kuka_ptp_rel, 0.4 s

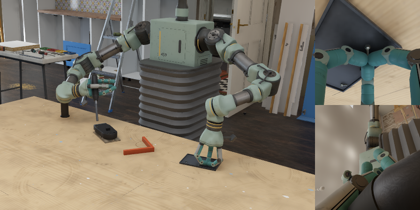R joints 50 44 -70 78 -42 104 -76, 411 -120 220, -40 88 26, -86 -26 -44, 25, tips 0 27 135, 12 12 155, -16 8 155. L joints 45 65 -59 91 -132 88 81, 461 441 7, 8 -6 -99, 12 99 -5, 1, tips 0 9 131, 7 -4 131, -7 -4 131. Torso joints 356. Base. Camera 1760 1157 689, -77 -57 -29, -60 80 3

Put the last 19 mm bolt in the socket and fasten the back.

R: PTP_REL {A1 0.01, A2 -0.04, A3 -0.01, A4 -0.07, A5 -0.02, A6 0.04, A7 -0.01}
R: GRIP(31.5)
R: SET_index({index_x 3.3, index_y 2.4, index_z 0.6})
L: PTP_REL {A1 3.15, A2 0.50, A3 -1.19, A4 1.68, A5 3.78, A6 1.30, A7 -14.75}
L: GRIP(0.0)
L: SET_thumb({thumb_x 0.0, thumb_y -1.0, thumb_z -0.5})
L: SET_index({index_x -0.1, index_y 1.0, index_z -0.3})
